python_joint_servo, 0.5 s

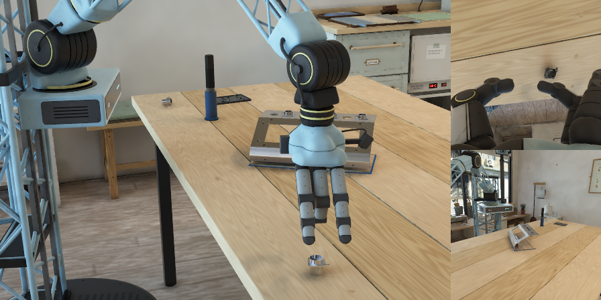R joints 37 50 -13 81 13 51 36, 606 -555 88, -1 2 -100, 0 -100 -2, 42, tips 0 -34 158, 30 125 157, 0 32 160, -30 125 157. Torso joints 456. Camera 409 -1680 579, 3 95 -31, 100 -4 -3
arm.servo_j([0.654, 0.868, -0.225, 1.420, 0.223, 0.896, 0.630])
arm.gripper.move(0.042)
arm.move_thumb(0.000, -0.034, 0.158)
arm.move_index(0.030, 0.125, 0.157)
arm.move_middle(0.000, 0.032, 0.160)
arm.move_ring(-0.030, 0.125, 0.157)
torso.move(0.456)

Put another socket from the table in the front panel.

arm.servo_j([0.743, 0.947, -0.222, 1.307, 0.226, 0.923, 0.556])
arm.move_index(0.030, 0.124, 0.157)
arm.move_ring(-0.030, 0.124, 0.158)
